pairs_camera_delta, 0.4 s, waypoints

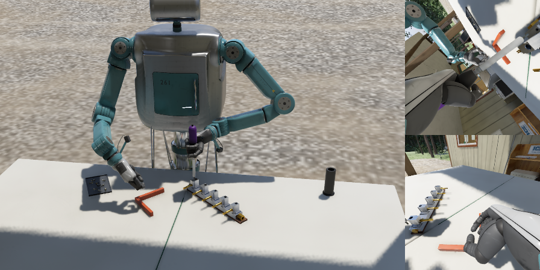R -236 196 1923, 56 54 63, 31 57 -76, 2, tips 18 35 106, 18 59 108, 7 44 74. L -36 75 1887, -5 53 -85, 100 6 -2, 0, tips 35 -63 103, 20 -37 69, 5 -37 68. Base. Camera 1841, -2 -90 -43

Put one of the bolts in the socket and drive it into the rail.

R: position x=+0 y=+0 z=+0 rotation rx=+0.0 ry=+0.1 rz=+0.0 grip=+1 thumb thumb_x=+0 thumb_y=+0 thumb_z=+1 index index_x=+0 index_y=+0 index_z=+0 middle middle_x=+0 middle_y=+0 middle_z=+0 | L: position x=+0 y=+0 z=+0 rotation rx=+0.3 ry=+0.0 rz=+0.0 thumb thumb_x=-1 thumb_y=-2 thumb_z=-1 index index_x=+3 index_y=-8 index_z=-12 middle middle_x=+1 middle_y=-10 middle_z=-10
